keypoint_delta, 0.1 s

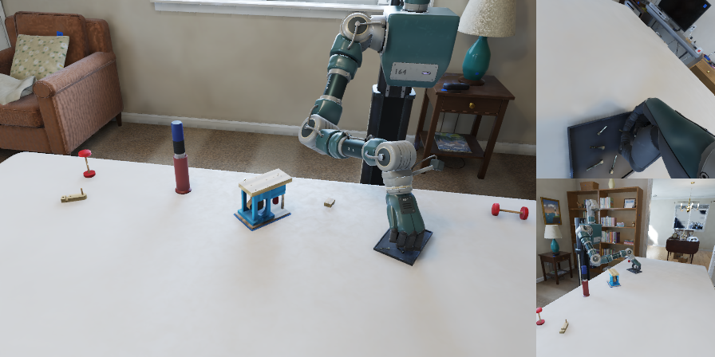R 342 659 798, 4 99 11, 16 10 -98, 0, tips 17 39 106, 19 53 108, 7 43 70, -10 41 62, -21 40 56. Base. Camera 662, 1 51 86, 100 -1 0

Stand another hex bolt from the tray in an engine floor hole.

R501495501499499503500500494t500501500i501498500m500500501r500500500l500500500 B500500500
